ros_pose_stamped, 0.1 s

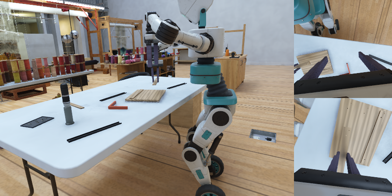R 431 -130 111, 0 -1 -100, 99 16 0, 27. L 331 263 290, 0 0 -100, -1 100 0, 128. Base. Camera 0 1409 409, 30 -91 -26, -95 -30 -5
right_pose: {position: {x: 0.4312, y: -0.1304, z: 0.1113}, orientation: {x: 0.647, y: 0.763, z: -0.004, w: 0.001}}
right_gripper: {position: 0.0273}
left_pose: {position: {x: 0.3309, y: 0.2633, z: 0.2903}, orientation: {x: 0.003, y: -1.000, z: 0.000, w: 0.001}}
left_gripper: {position: 0.1280}
base: {forward: 0.0000, left: 0.0000, turn_left: 0.000}

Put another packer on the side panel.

right_pose: {position: {x: 0.4178, y: -0.0867, z: 0.1173}, orientation: {x: 0.660, y: 0.751, z: 0.001, w: 0.001}}
right_gripper: {position: 0.0122}
left_pose: {position: {x: 0.3310, y: 0.2633, z: 0.2903}, orientation: {x: 0.003, y: -1.000, z: 0.000, w: 0.001}}
